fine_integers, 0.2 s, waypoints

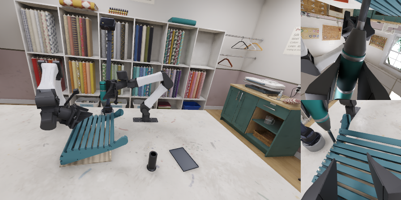R 268 -67 173, -44 74 -51, 84 54 6, 62. L 163 -7 220, 70 -71 -10, 72 70 2, 38. Camera 990 135 556, -91 18 -37, 15 98 11
26792,-6660,17331,-10059,-19283,-6520,6209,16261,-715,22015,6743,15688,-5851,3753

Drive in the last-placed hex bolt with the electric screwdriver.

26793,-6655,17338,-10056,-19289,-6522,6209,16268,-709,22015,6746,15689,-5866,2753
